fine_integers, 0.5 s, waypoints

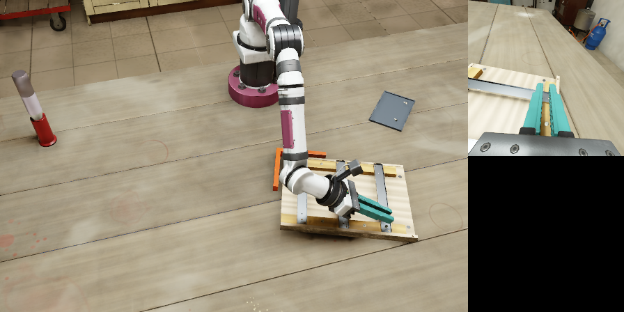R 561 136 813, 29 83 -47, 95 -30 7, 10. Camera 1045 -352 1668, -65 18 -74, 26 97 0
56098,13624,81332,-18255,-13960,-11540,1013

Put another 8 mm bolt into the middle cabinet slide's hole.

50462,19758,82295,-13577,-20696,-11319,1013
